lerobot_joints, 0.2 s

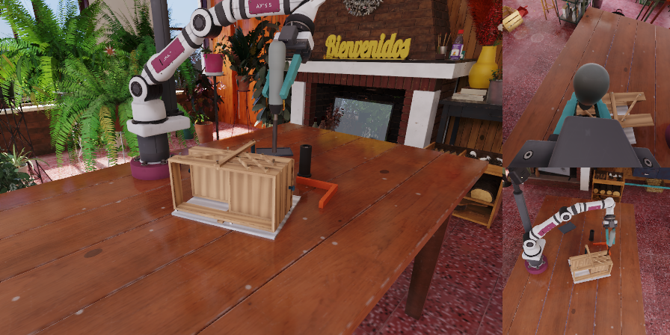R joints -21 48 40 -79 117 54, 527 35 317, 16 -62 -76, -97 -26 1, 29. Camera 954 -446 395, -67 65 -36, 69 72 -1
{"j1.pos": -20.9, "j2.pos": 48.4, "j3.pos": 40.3, "j4.pos": -79.4, "j5.pos": 117.2, "j6.pos": 53.9, "grip.pos": 37}

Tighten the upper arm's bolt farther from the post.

{"j1.pos": -20.9, "j2.pos": 47.7, "j3.pos": 41.7, "j4.pos": -79.0, "j5.pos": 116.4, "j6.pos": 54.8, "grip.pos": 0}
